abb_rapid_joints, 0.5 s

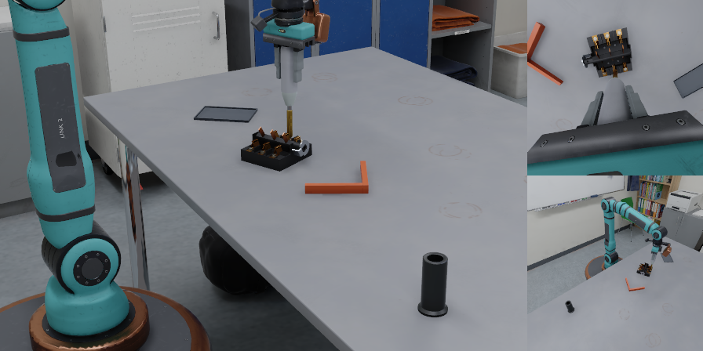R joints 31 -6 108 1 79 -22, 516 -268 187, 0 2 -100, 16 99 2, 37. Base. Camera -1161 -1178 764, 79 47 -40, 49 -87 -3
MoveAbsJ [30.9,-6.4,107.8,0.8,78.7,-22.1], vmax, fine, tool0;
g_MoveTo 37.2;
Set_base [0.0,0.0,0.0];

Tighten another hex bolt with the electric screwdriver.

MoveAbsJ [30.7,-6.6,107.5,0.2,78.9,-21.8], vmax, fine, tool0;
g_MoveTo 0.0;
